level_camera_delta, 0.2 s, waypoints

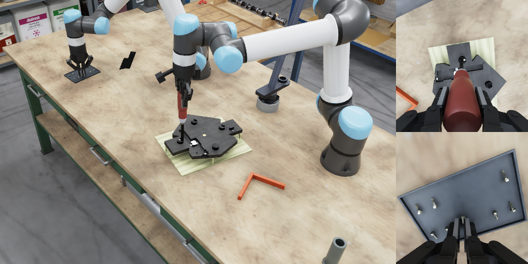R -518 1033 1658, 1 100 -2, 90 0 44, 6. L -20 804 1138, -2 100 0, -34 -1 94, 36. Camera 1063, 3 64 77, 100 -4 0

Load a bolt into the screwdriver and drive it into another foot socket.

R500501500500500500502 L500503500500500500490
